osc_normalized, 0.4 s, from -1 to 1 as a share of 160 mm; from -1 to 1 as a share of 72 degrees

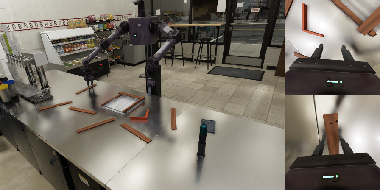R 497 -466 15, 0 0 -100, -9 100 0, 54. L 522 390 116, 33 9 -94, -77 -56 -32, 60. Base. Camera 1641 1214 751, -71 -57 -42, -60 80 -6

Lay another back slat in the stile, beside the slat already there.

[-0.001, 0.000, 0.000, -0.001, -0.004, 0.000, 0.78, -0.001, 0.000, 0.000, 0.000, 0.000, 0.000, -0.08, 0.000, 0.001, 0.001]
